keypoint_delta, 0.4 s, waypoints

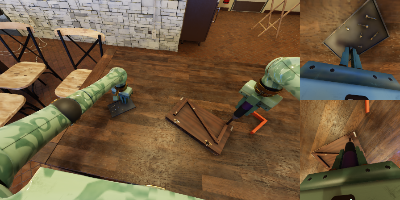R 401 448 293, 0 100 0, 58 0 -82, 33. L -157 620 467, 0 100 0, -93 0 38, 9. Base. Camera 1395, 0 79 61, 100 0 0

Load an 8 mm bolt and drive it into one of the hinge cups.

R500504500506501492494500509 L500500500509500497492500504 B500500500
